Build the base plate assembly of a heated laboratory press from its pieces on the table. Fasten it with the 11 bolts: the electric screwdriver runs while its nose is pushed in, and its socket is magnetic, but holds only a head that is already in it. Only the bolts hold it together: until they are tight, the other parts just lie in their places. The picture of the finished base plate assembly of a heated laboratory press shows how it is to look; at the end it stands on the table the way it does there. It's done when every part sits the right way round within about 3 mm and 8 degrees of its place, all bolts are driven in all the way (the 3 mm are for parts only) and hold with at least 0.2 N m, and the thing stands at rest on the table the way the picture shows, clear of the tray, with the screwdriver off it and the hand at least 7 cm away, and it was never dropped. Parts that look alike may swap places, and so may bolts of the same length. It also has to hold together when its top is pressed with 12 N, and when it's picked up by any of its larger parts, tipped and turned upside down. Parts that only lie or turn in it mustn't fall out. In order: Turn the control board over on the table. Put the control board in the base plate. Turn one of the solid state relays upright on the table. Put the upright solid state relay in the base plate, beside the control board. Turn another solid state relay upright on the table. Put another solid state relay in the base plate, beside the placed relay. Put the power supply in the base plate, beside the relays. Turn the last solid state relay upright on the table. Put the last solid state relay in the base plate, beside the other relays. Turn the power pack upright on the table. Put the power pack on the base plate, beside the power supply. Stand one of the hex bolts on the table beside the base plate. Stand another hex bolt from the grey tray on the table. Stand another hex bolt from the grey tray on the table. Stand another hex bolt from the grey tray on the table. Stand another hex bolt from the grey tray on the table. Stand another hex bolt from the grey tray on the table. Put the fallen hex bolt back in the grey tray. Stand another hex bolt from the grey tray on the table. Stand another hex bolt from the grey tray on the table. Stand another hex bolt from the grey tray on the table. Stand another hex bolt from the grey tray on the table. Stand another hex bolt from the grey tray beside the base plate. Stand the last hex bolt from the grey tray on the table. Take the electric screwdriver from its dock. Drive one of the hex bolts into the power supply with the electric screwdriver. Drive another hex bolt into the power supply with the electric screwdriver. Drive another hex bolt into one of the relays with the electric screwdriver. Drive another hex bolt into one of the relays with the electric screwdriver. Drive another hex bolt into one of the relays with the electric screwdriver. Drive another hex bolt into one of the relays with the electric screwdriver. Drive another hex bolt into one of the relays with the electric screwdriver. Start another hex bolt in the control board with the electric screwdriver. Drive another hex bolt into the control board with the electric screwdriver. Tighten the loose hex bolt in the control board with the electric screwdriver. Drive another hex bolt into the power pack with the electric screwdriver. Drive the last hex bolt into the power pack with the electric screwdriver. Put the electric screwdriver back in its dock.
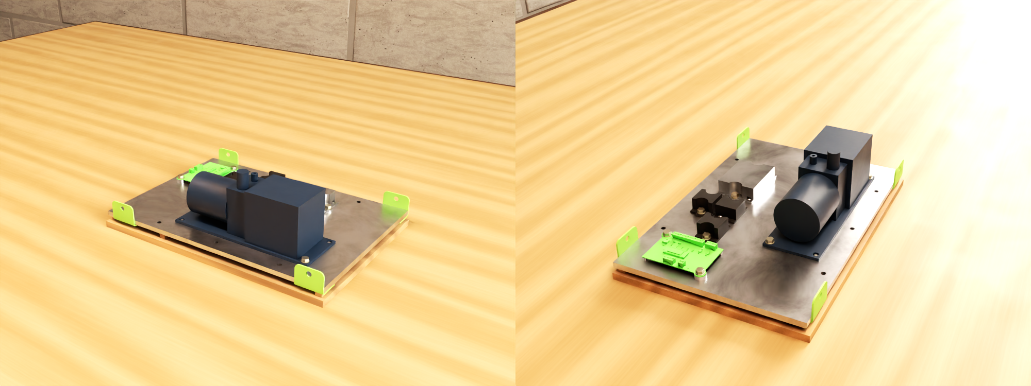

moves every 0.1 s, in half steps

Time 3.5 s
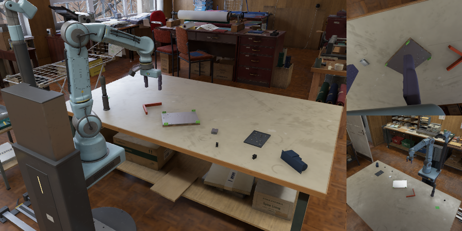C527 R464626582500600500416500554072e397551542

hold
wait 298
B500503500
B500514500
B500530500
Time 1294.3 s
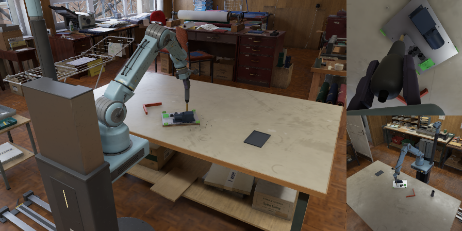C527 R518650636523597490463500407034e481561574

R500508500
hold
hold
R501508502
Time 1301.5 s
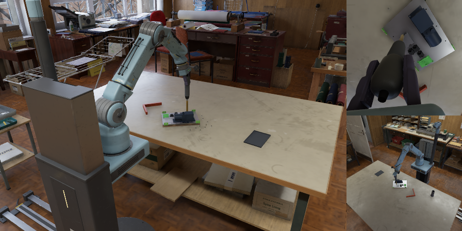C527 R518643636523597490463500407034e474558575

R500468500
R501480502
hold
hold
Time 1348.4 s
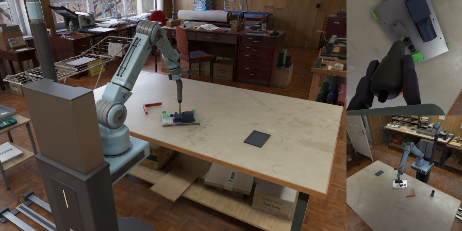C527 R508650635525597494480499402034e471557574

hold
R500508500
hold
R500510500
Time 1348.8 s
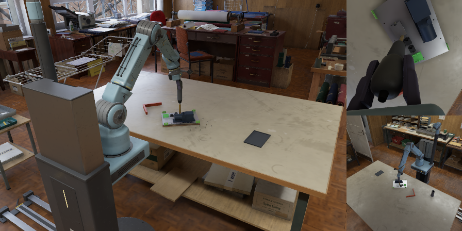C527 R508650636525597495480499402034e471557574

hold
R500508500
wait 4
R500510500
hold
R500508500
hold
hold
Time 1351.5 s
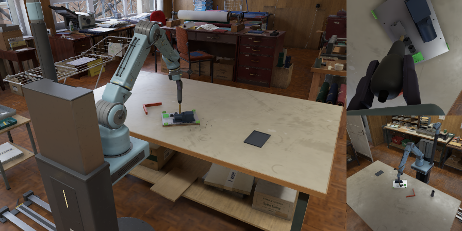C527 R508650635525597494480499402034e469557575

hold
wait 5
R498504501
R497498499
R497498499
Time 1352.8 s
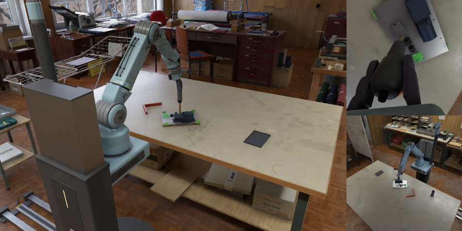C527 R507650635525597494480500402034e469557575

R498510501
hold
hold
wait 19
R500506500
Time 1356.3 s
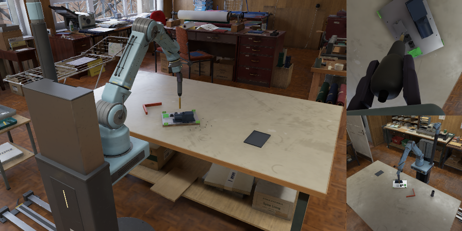C527 R508638636524597494480499402034e467553571

R500498500
hold
hold
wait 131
R504498499500502500500
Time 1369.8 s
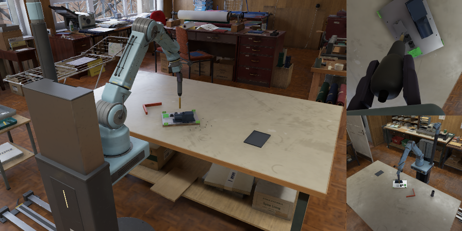C527 R508638636524597494480499402034e467553571

R514500497500506500500
R527506492500510500500
R545510488500518500500
R559512485502524499500
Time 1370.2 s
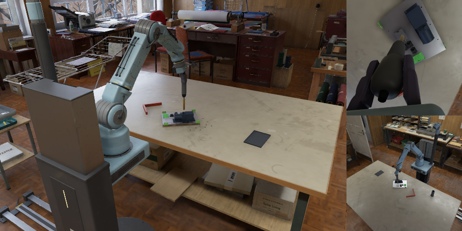C527 R515640634523597491469499405034e469555572

R568516482502526499500
R574520480500528500500
R574520482499528498500
R570520483499528498500
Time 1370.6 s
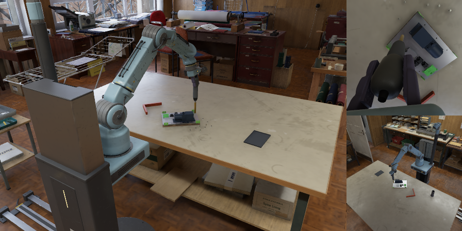C527 R531645629521597486450499414034e477562574

R560520485502524499500
R552520486502520499500
R536514489500514500500
R518508496499508498500
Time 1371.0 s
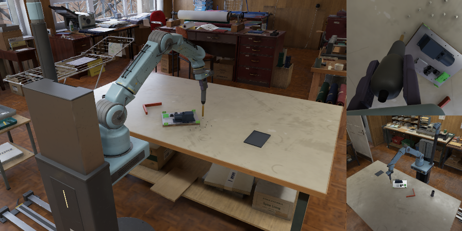C527 R541649627519597484438499421034e484568576

R506502498
R499498498500500500500
hold
R500498500
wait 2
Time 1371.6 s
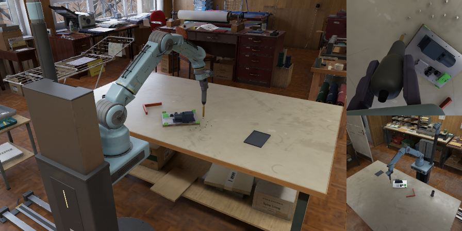C527 R542649627519597484438499422034e484569576

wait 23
R499498498
R499498496
R497500492
R494502489
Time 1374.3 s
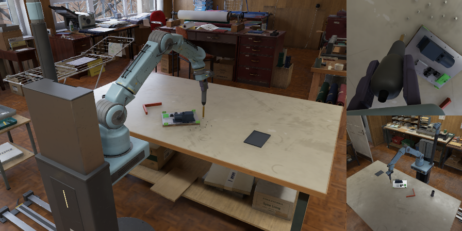C527 R541650625519597484438499422034e484568576

R494502489
R497500492
R499500496
hold
hold
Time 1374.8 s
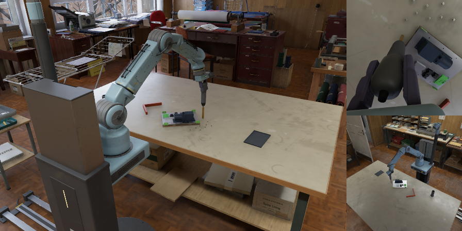C527 R541650624519597484438499422034e484567575

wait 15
R500500500
R500504500
R500506500
hold
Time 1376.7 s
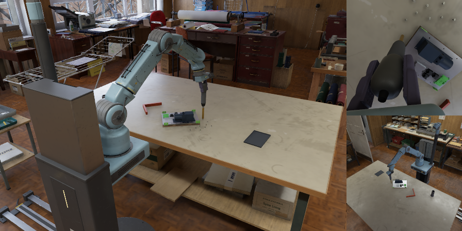C527 R541651624519597484438499422034e484568575

hold
hold
hold
hold
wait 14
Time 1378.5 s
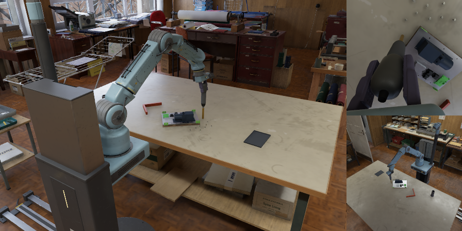C527 R541651624519597484438499422034e484568575

hold
hold
hold
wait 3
R500496500
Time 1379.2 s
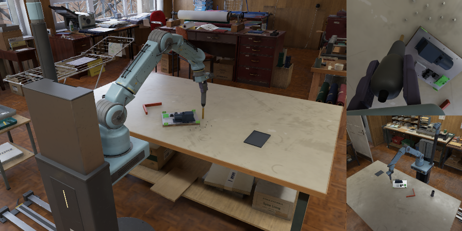C527 R541651624519597484438499422034e484568575

R500492500
R497482503
R493470505
R479458507
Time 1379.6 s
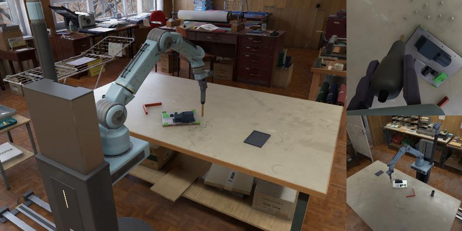C527 R539647625519597484438499422034e483566574

R464454513
R448458521
R435468525
R425478529
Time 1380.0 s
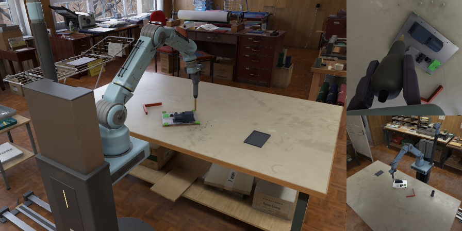C527 R527639629519597484438499421034e476561574

R423488530
R423500530
R425508529
R430518525
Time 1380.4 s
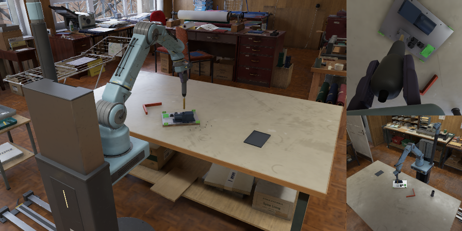C527 R510640636520597484438499422034e468558577

R440530522
R455532516
R474524509
R489514504
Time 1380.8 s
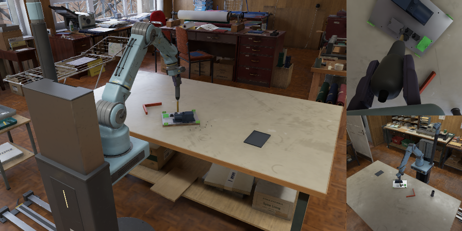C527 R502646639519597483438499422034e464559580

hold
hold
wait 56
R503500501
hold
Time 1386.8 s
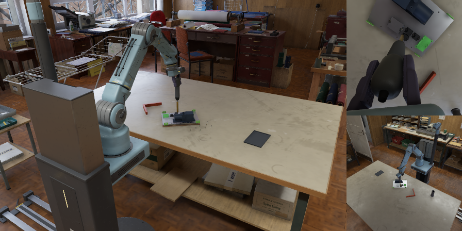C527 R502647639519597484438499422034e464559581

R502500499
hold
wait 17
R498496501
hold
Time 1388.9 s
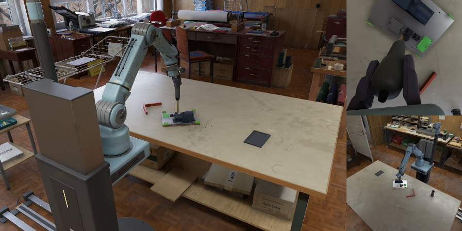C527 R502647639519597483438499422034e464559581

hold
hold
hold
hold
hold
hold
hold
hold
hold
hold
hold
hold
hold
hold
hold
hold
hold
R499500498
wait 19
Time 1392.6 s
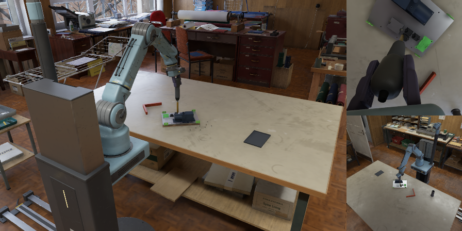C527 R502647639519597484438499422034e464559581

R500504500e501512497
R500510500
R500508500
R500500500
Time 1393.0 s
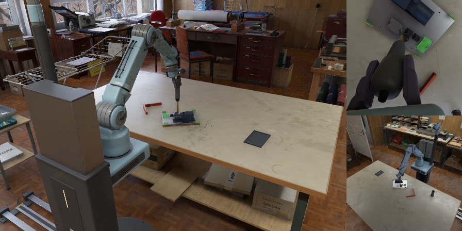C527 R502648639519597484438499422034e465561580

hold
hold
hold
hold
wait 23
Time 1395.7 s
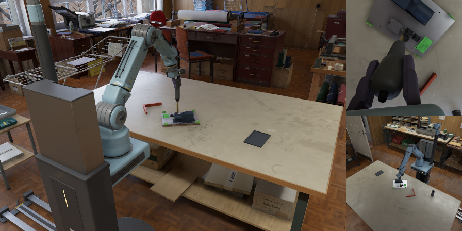C527 R502648639519597484438499422034e465561580

hold
R500502500
R500504500
R500506500
R500508500
hold
R500506500
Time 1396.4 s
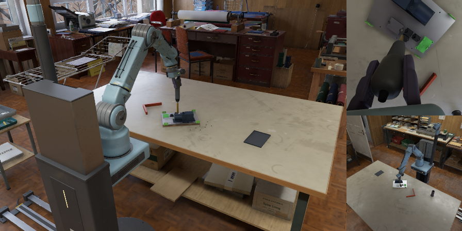C527 R502649639520597484438499422034e465561581

R500508500
hold
hold
hold
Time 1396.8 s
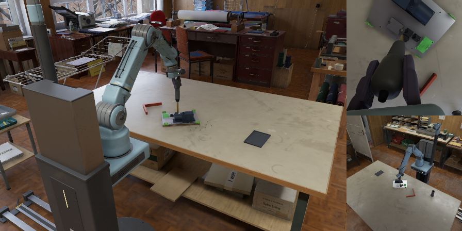C527 R502649639520597484438499422034e465561581

R502508499
hold
hold
R500508500
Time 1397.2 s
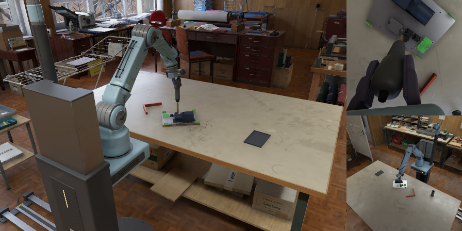C527 R502649639519597484438499422034e465561581

hold
hold
hold
R500508500
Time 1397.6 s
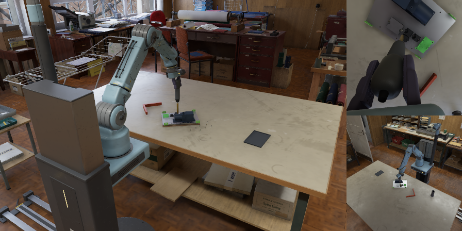C527 R502649639519597484438499422034e465561581

hold
hold
R502508499
hold
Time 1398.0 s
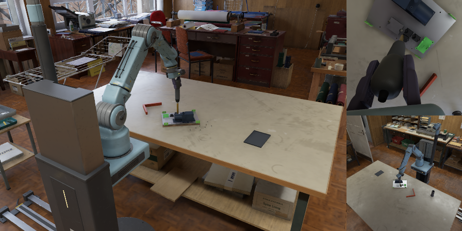C527 R502650639520597484438499422034e465562581

R500508500
R500508500
hold
hold
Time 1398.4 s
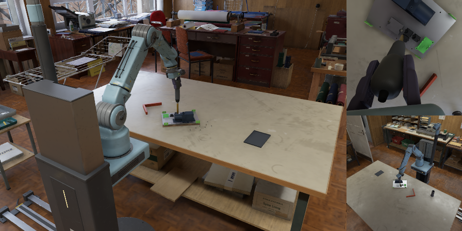C527 R502650639520597484438499422034e465562581

R500510500
hold
hold
hold
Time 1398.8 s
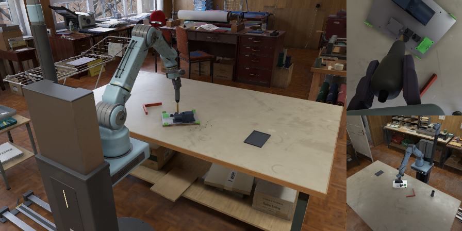C527 R502650639520597484438500422034e465562581

hold
hold
hold
hold
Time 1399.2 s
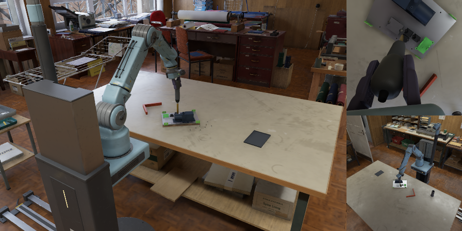C527 R502650639520597484438500421034e465562581

R503510501
hold
R500508500
R500508500
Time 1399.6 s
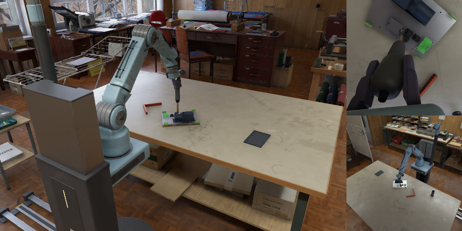C527 R502650639519597484438499422034e465562581

hold
hold
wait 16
R502506499
R503500501
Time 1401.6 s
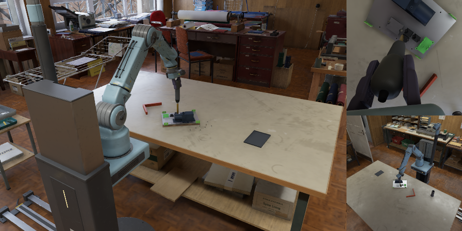C527 R502650639519597484438499422034e465562581

R504498501
hold
R502506499
R502512499
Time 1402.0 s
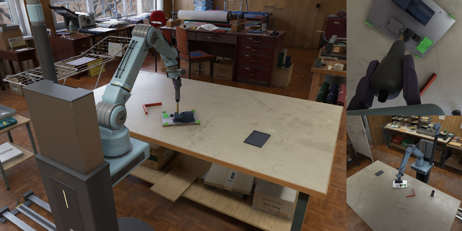C527 R503650639519597484438499421034e465562581

R502514499
hold
hold
hold
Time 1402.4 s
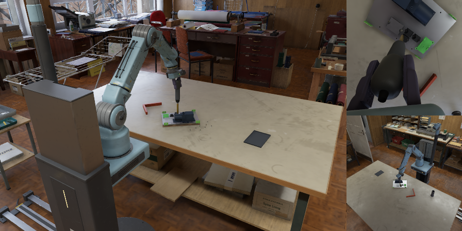C527 R502650639519597484438499421034e465562581

hold
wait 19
R503506501
R501502502
R500498500
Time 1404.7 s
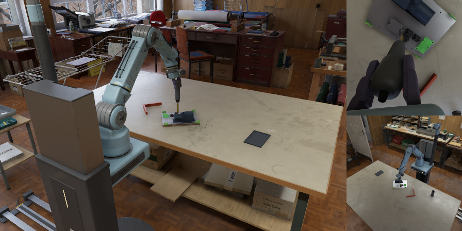C527 R502650639519597483438499421034e465562581

R500494500
R500490500
R500476500
R498462501
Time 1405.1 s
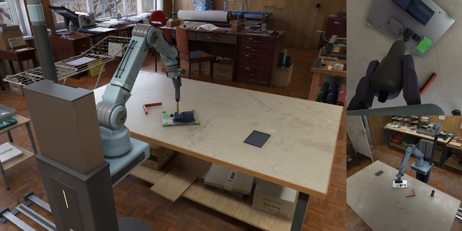C527 R502648639519597483438499422034e465561580

R498458501
R501460502
R500468500
R500478500
